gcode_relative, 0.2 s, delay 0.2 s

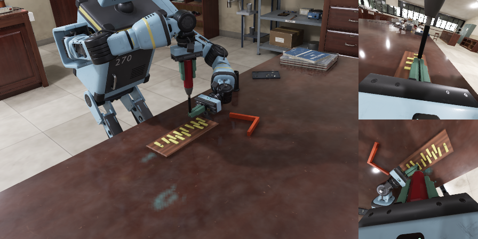R 556 -57 253, -1 -1 -100, -35 -94 1, 33. L 551 -47 80, 0 -100 -7, -100 0 0, 2. Base. Camera 1437 -889 731, -66 58 -48, 69 72 -8

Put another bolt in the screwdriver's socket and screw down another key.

T1 G91 G1 X-0.8 Y-0.5 Z-2.9 A0.0 B0.0 C0.0 S0.2
T2 G91 G1 X0.0 Y0.0 Z0.0 A0.0 B0.0 C0.0 S4.9
